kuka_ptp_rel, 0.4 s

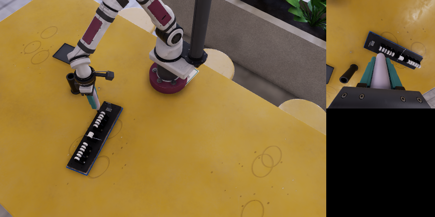R joints 15 20 114 -14 53 24, 343 -87 903, -1 1 -100, 80 60 0, 29. Camera 673 495 1875, -41 -32 -85, -62 79 0

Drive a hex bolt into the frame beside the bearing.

PTP_REL {A1 -0.05, A2 -0.07, A3 0.08, A4 0.01, A5 -0.02, A6 0.06}
GRIP(0.0)
